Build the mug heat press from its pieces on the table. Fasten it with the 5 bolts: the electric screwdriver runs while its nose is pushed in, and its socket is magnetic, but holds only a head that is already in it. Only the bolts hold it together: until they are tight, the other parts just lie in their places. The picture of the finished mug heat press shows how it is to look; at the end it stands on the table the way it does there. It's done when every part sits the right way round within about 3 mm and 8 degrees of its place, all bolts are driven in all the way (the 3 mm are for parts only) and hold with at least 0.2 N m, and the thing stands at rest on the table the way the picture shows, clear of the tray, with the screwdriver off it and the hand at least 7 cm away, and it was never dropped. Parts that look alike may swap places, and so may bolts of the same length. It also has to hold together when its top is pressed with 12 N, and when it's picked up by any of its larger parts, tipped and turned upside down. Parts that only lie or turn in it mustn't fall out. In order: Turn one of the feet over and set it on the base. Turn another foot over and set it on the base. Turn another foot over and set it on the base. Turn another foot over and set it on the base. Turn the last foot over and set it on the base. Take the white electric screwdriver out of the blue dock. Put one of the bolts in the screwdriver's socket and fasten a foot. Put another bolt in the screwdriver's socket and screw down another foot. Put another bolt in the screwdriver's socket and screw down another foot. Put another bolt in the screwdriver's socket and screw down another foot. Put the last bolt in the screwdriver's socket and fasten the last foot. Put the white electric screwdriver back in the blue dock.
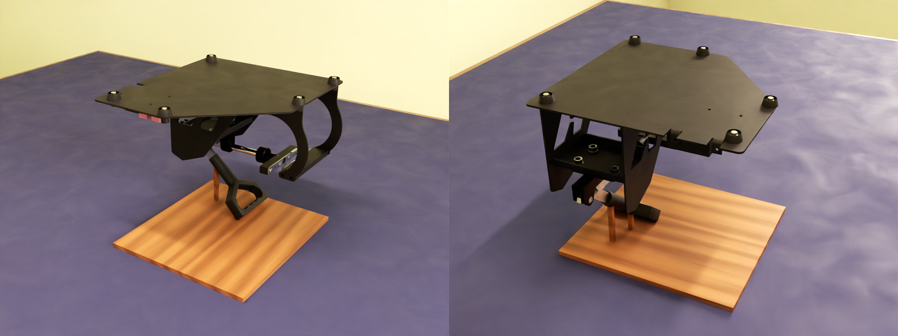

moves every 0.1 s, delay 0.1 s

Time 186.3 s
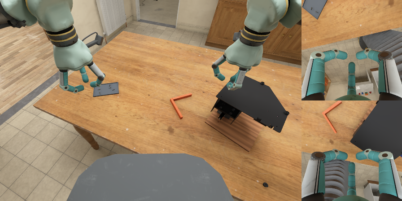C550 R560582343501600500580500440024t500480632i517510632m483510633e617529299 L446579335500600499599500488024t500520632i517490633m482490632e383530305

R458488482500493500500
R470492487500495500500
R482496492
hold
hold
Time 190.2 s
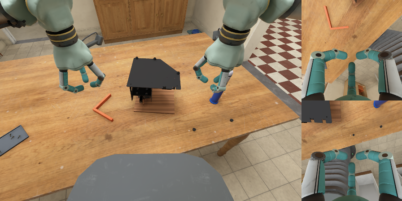C551 R550578336501600501583500445024t500480632i517510632m483510633e610525306 L451578337500600499599500485024t500520632i517490633m482490632e386530307

B500500462
B500500473
B500500484
hold
hold
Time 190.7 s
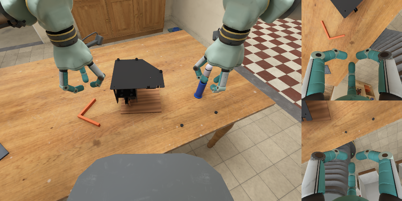C551 R548580330501600501585500447024t500480632i517510632m483510633e611527300 L449580329500600499599500488024t500520632i517490633m482490632e386532299

hold
hold
hold
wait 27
R500501499m499500500
R500506500
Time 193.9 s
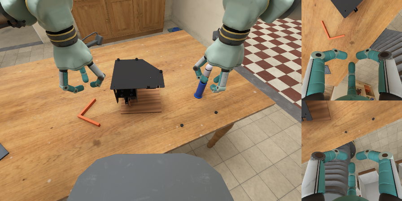C550 R545582329501600501584500446024t500480632i517510632m483510633e608529298 L446582329500600500599500487024t500520632i517490633m482490632e383534299

R499515500
R495529501500499500500
R492542502500498500500t500499501i501501501m499501500
R489553504500497500500t500499501
R488559506500497500500t500498500
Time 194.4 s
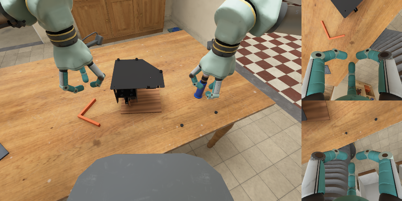C551 R546591332501600500586499448025t500480633i518510632m482510633e610531302 L449580329500600500599500488024t500520632i517490633m482490632e386532299

R488564507500497501500i501501500
R488566506500497501500
R488565504500496501500
R488565502501496500500
R488565502501496500500
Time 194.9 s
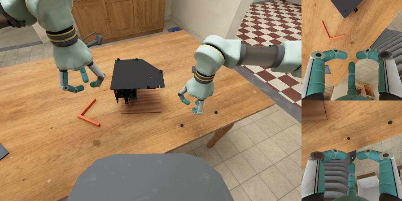C550 R538619333500600500587499452028t500478633i519511633m481511633e603549306 L446582329500600500599500487024t500520632i517490633m482490632e383534299

R489564501
R491559501500498501500
R493550501
R496537500501499500500
R498523499
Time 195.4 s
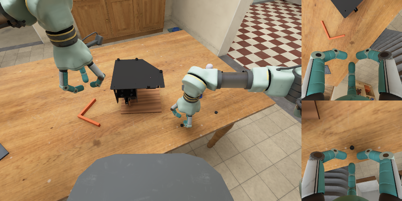C551 R540641336500600499590500456028t500478633i519511633m481511633e604562312 L452580330500600500599500488024t500520632i517490633m482490632e389531300

R499511499
hold
hold
hold
hold
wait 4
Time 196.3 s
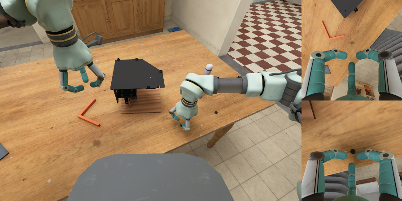C550 R534648334501600501589500455028t500478633i519511633m481511633e596569309 L446582329500600500599500487024t500520632i517490633m482490632e383534299

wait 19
R500501499
R500502499
R500504498
R500505498
R500505498
R500505498
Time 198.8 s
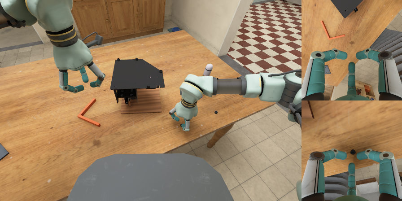C551 R540647336501600501590500456028t500478633i519511633m481511633e602567312 L452580330500600500599499488024t500520632i517490633m482490632e389531300

R500504498
R501504498
R501504499
R502505499
R502506499
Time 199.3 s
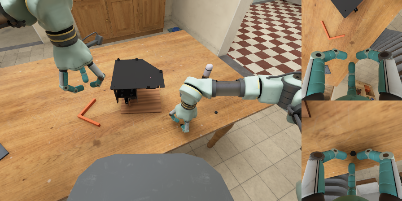C551 R540650336501600500590500456028t500478633i519511633m481511633e602569312 L452580330500600500599499488024t500520632i517490633m482490632e389531300

R501506499
R501506499
R501505499
R501505499
R501505499
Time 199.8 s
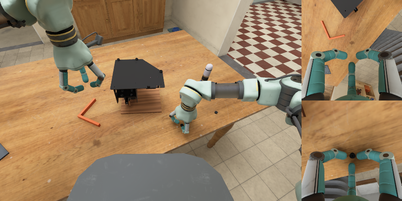C550 R535655334501600500589500455028t500478633i519511633m481511633e596573308 L446582329500600500599500487024t500520632i517490633m482490632e383534299

R501505499
R500505499
R500504499
R500503499
R501502499
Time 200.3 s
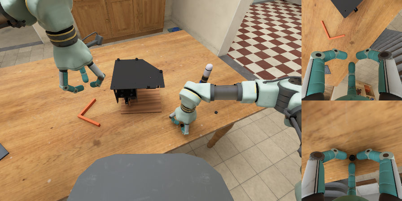C550 R535657334501600501589500455028t500478633i519511633m481511633e596574308 L446582329500600500599500487024t500520632i517490633m482490632e383534299

R501502498
hold
R501501498
R501501499
hold
R500499499
hold
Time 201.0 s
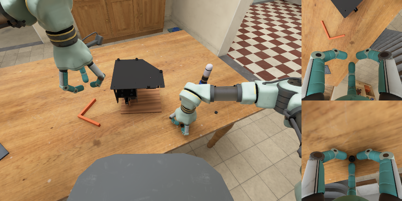C551 R541656336501600500590500456027t500478632i519511633m481511632e602573311 L452580330500600500599499488024t500520632i517490633m482490632e389532300

hold
hold
Rt500501500
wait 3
Rt500499500
hold
R501498499t500501500i499499500m501499500
R500496499t500503499i496498498m504498498
hold
Rt500502499i497498498m503498498
Rt500502499
Ri499499500m501499500
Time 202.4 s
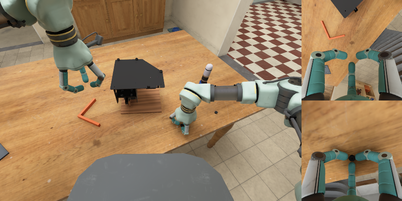C550 R535657333501600500589500455020t500481631i515509631m485509631e596574308 L446582329500600500599500487024t500520632i517490633m482490632e383534299

Ri499499500
Rt500501500i499499500m501499500
Ri499499500m501499500
Rt500501500i499499500m501499500
Rt500501500m501500500
Rt500502500i499500500m501500500
Ri499500500m501500500
Rm501499500
Rt500501500i498499500m502499500
hold
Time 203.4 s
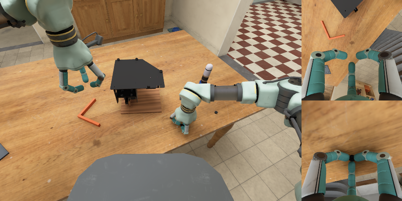C551 R541655336501600501590500456014t500485631i513507630m487507630e602572311 L452580330500600500599500488024t500520632i517490633m482490632e389531300

Rt500501500
Rt500501500
Ri499499500m501499500
Rt500501500i498499500
hold
Rt500502500
Rm502499499
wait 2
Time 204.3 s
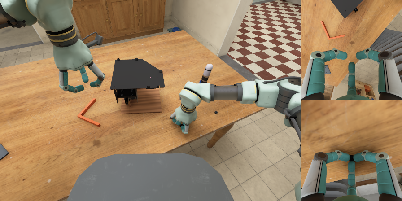C551 R540655336501600501590500456011t500486632i511507631m489506631e602572311 L452580330500600500599499488024t500520632i517490633m482490632e389532300

hold
hold
hold
hold
hold
hold
Rm502499499
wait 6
R501499499t500502499i497498498m503499499
hold
R501498499
R501496499
R500493499m503499498
R499486499i496498497m504498497 L502499497500499497500
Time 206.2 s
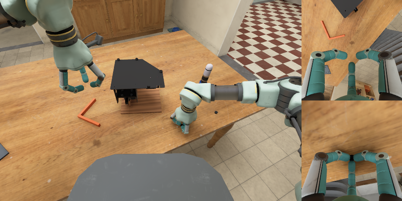C551 R541655336501600500590500456010t500487632i512507631m489507632e602572311 L452580330500600499599499488024t500520632i517490633m482490632e389532300

R497479499500500501500t500503498i495497497 L505500496500497492500
R493469499500498503500i494497496m505497496 L508501494500493484500
R488462498500496507500t500504498 L511502494499490477500
R482455495500491514500 L513503495498488470500
R475451493501487521500 L514503496496486466500
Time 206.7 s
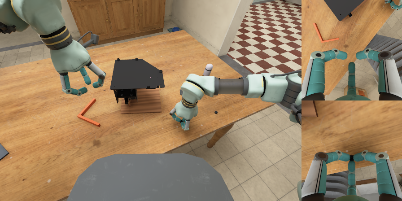C550 R532647333496600501590504457010t500487632i511507631m489506631e597569308 L449583327519598499598481495024t500520632i517490633m482490632e379540297

R472450492503483527500 L514502497495486463500
R470450492505481532500 L513502497493486462500
R470454492507480534500 L513501497492487462500
R470457492509480535500 L512501498490488462500t500501500i501500500
R470460493511481536500 L513500499489489462500
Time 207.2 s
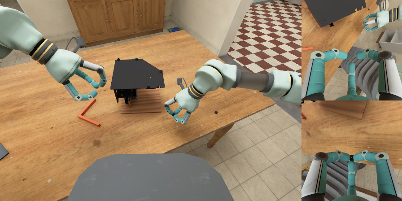C551 R525625333458591500589542482010t500487632i511507631m489506631e613565305 L462581328565576500575436517024t500520632i517490633m482490632e374557286

R470461494513482536500 L514501500488490462500
R470463494515484536500t500504497 L515502500487491462500
R469463494516486536500 L517502500486493462500
R468462494517488536500 L519503500486494462500
R466459495518489536500 L522503499486496463500
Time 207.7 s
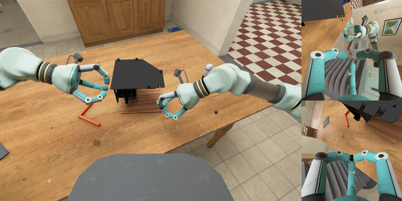C551 R508608330420559499559580514010t500487632i511507631m489506631e617574296 L466580328595533500530413538025t500521632i518490633m482490632e367573275

R464456495520491536500 L525502499489497471500
R461455495520493535500m506498496 L528501499492498480500
R461455495519495532500 L527499499
R463457495516497528500 L523499499
R471464497512499521500 L515499499
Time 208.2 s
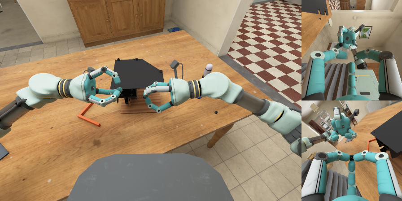C551 R493589329401516499514590542010t500487632i511507631m489507631e611591293 L477580328600500501500413550025t500521632i518490633m482490632e374591273

R480474498508500514500 L509499499
R489485499 L505499499
hold
hold
hold
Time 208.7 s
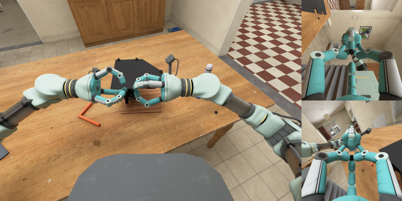C551 R488581329400501499500586550010t500487632i511507631m489507631e606600294 L482581328600500501499413550025t500521632i518490633m482490632e378593275

hold
hold
hold
hold
hold
hold
hold
hold
R501498499
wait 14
L501499498
L503499498
L506499499
L511499499
L513499500
L514499500
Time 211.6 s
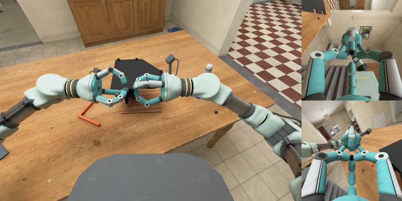C551 R486580329400501499500587550010t500487632i511507631m489507631e603599294 L481580328600500501499414550025t500521632i518490633m482490632e376592276

L512499500
L510499499
L508500498
L507499498
L506499498
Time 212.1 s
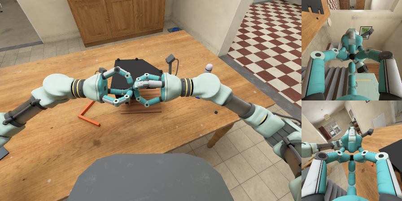C551 R488581329400500499500587550010t500487632i511507631m489507631e606600294 L488581329600500501499413550025t500521632i518490633m482490632e381594278

L505498499
Ri494498496 L503499499
hold
hold
hold
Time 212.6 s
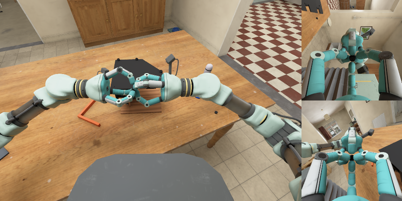C551 R486580329400500499500587550010t500487632i511507631m489507631e603599294 L487581328600500501500413550025t500521632i518490633m482490632e379594279

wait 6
L501498499t500499499i498501499m501501499
Lt500497499i496502498m504502498
L502498499t500495498i494503497m506503497
Lt500495498i494504497m506503497
L503498499t500497499i496502498
Lt500497499i496502498m504502498
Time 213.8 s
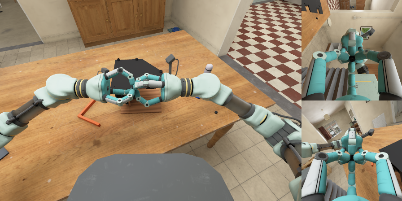C551 R486580329400500499500587550010t500487632i511507631m489507631e603599294 L488581328600500501500413550015t500516631i513492630m487493630e380594279

Rm506498496 Lt500499500i498501500m502501500
L502498499t500498499i498502499m503502499
hold
Lt500497499i496502498m504503498
Lt500497500
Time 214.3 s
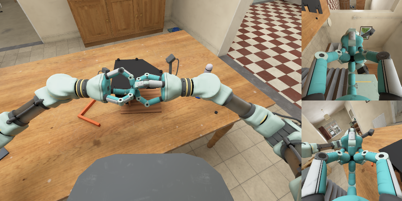C551 R486580329400500499500587550010t500487631i512507631m489507631e603599294 L488580328600500501500414550011t500514630i512494630m489493630e380594280

hold
Lm505503498
Li495502498
hold
hold
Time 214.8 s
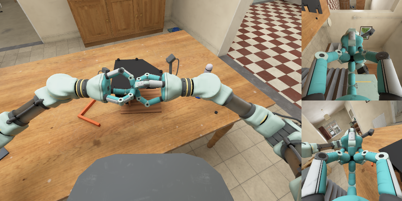C551 R486580329400501499500587550010t500487631i512507631m489507631e603599294 L488580328600500501500413550011t500513631i511494630m489493630e380594280

hold
Li495502497
Lm505503497
hold
hold
Rt500503498
hold
Rm505498497
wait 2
Ri493498496
Ri495498497m504498498 Li495501497
Rt500501499i498499499m502499499
Rt500499500i501500500m499500500
Rt500498500i502501500m498501500
Rt500496500i503502500m497502500 Lt500499500
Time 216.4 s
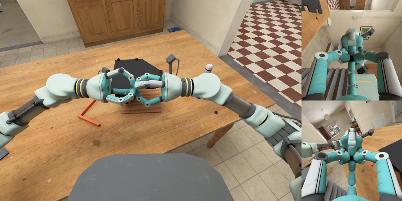C551 R486580329400501499500587550011t500487631i512507631m489507630e603599294 L488580328600500501500413550010t500513631i511493630m489493631e380594280

Rt500495500i504503500m496503500 Lm506502496
Rm497502500 Li495502497
Rm498501501
Rt500499501i501500501m498501501
Rt500499501i501500501m498500501
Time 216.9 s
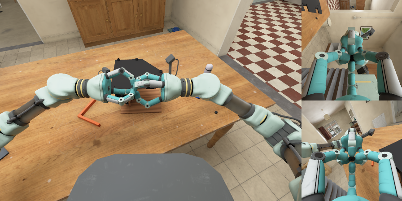C551 R486580328400501499500587550021t500481631i516510631m485510631e603599294 L488580328600500501500413550011t500514631i511493631m489493631e380594280

Rt500499501i501500501m498500501
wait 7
Li494501497
hold
hold
hold
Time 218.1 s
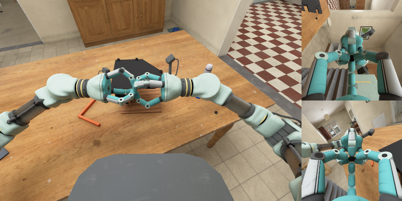C551 R486580329400500499500587550023t500480632i517510632m483510632e603599294 L488580328600500501500413550011t500514631i511493631m489493631e380594280

hold
hold
hold
hold
hold
hold
hold
Li494502496
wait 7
Lm507502495
hold
hold
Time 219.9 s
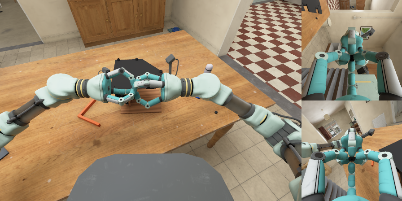C551 R486580329400500499500587550023t500480632i517510632m483510632e603599294 L488580328600500501500413550011t500514631i511493631m489493631e380594280

Lt500499500
hold
hold
Lm506502496
Lt500497499i494503497m506502497
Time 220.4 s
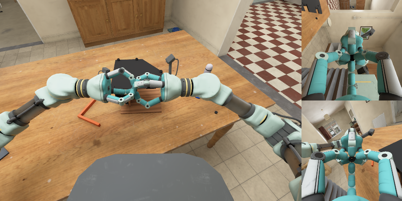C551 R486580329400500499500587550023t500480632i517510632m483510632e603599294 L488580328600500501500413550010t500514632i510493630m490493630e380594280

hold
hold
Lt500497498
hold
hold
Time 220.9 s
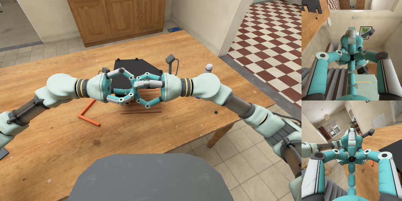C551 R486580329400500499500587550023t500480632i517510632m483510632e603599294 L488580328600500501500413550009t500514632i510493631m490493630e380594280

Lm506503496
hold
hold
Li494502496
Lt500497498
Lm505503497
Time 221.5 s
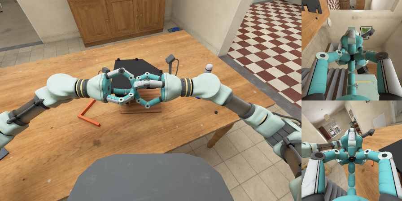C551 R486580329400500499500587550023t500480632i517510632m483510632e603599294 L488580328600500501500413550009t500514632i510493631m490493630e380594280

R501499498 L500499499
R503499498 L499500498
R508499498t500499500i501500500 L495500498
R513499498 L490500498i494503496
R520501500 L487501503501500502500
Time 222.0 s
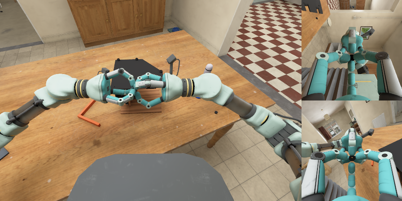C551 R490581329400501499500587550023t500480632i517510632m483510632e606600294 L490582329600500501499414550009t500513632i510493631m490493631e382595279

R528503501499499498500 L489502511502500506500i495503496
R537507504495500495500i501501500m499501500 L499504520504501514500
R544513506491500490500 L513504526506502525500
R551519509487501485500 L523503528508502534500
R556524512483502480500 L526502526509502539500
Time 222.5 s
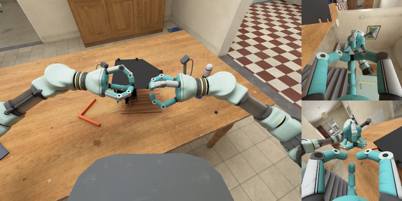C551 R500584330400507499506589545025t500480632i518510632m482510632e612597288 L487583335599517500515413546009t500514632i510493630m490493631e379588284

R559527514480504476500t500499500m499500500 L525501524509503541500
R559530516477507473500 L523501521509504542500
R558530517475509470500 L523501521509506542500m505504496
R556530518474512468500 L523501521508507542500
R555529518475515466500i501500500m499501500 L524502521507507541500t500496498i496503497
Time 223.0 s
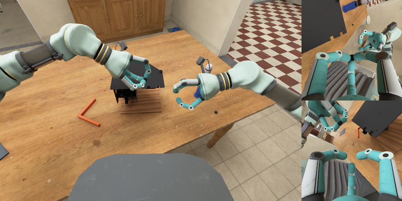C551 R524598335409541499541590515026t500479632i518511632m482510632e623582283 L496587343574568499564431533009t500514632i509493630m490493631e391563305

R554528517476518465500 L525503521506508541500
R554528517477521464500 L527506521505509541500
R555529517479523464500 L529508521504510542500
R555531517482525465500 L527513520503509538500
R555533515484525466500 L523518518503507531500
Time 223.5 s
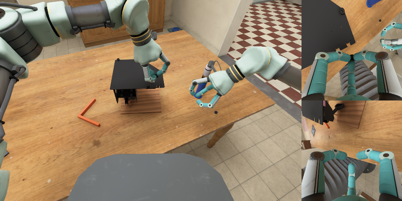C550 R544614342439579500575559471028t500479632i519511632m481511632e622570284 L503593352524597498596477518009t500513632i510493630m490493631e421538320

R555534515487526467500 L516520513502505521500
R555535516490525468500 L508519507
R554536518493524470500 L502514503
R552539517496523472500 L499509501
R547542515497520476500 L500504500
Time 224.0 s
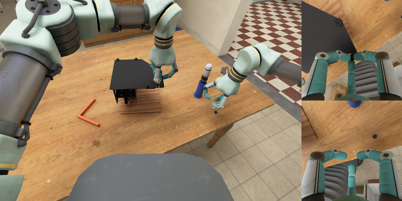C551 R571628350478598500576517437028t500479632i519511632m481511632e622563291 L510599357500600499599500513009t500513632i510493630m490493631e449532321

R539545512499515481500 L500502499500500500500
R528542508500510487500
R516533504
R506521501 Lm505504496
hold
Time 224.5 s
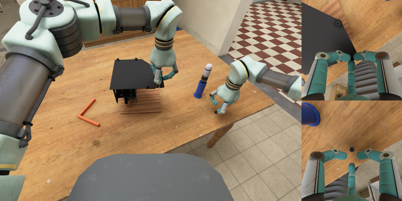C550 R583646353499600500564500423028t500479632i519511632m481511632e615569292 L508602356500600499599500512009t500513632i510493630m490493631e447535321

hold
L499498499
Lt500496497
Li497504498
hold
hold
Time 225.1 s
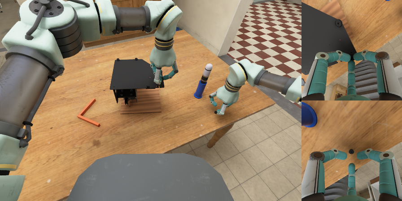C550 R583648353500600500564500423028t500479632i519511632m481511632e615570292 L508602357500600499599500512009t500514632i510494630m490493631e447535321

hold
Lm504505496
hold
hold
hold
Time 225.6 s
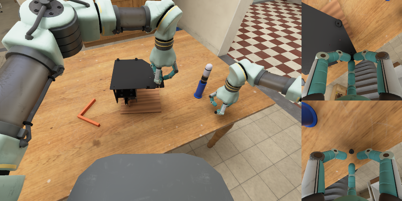C550 R583648353500600500564500423028t500479632i519511632m481511632e615570292 L508602357500600499599500512009t500514632i510494631m490494631e447535321

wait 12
Lm504505497
hold
hold
hold
hold
